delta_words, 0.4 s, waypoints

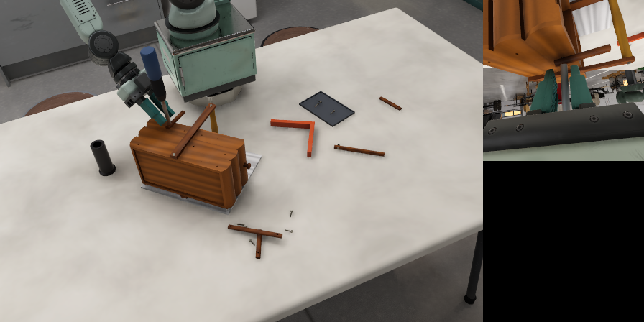R -253 732 913, 61 68 -40, 55 0 84, 22. Camera 920, -5 70 71, 100 8 0

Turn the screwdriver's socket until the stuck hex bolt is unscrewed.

R right 0 close 22
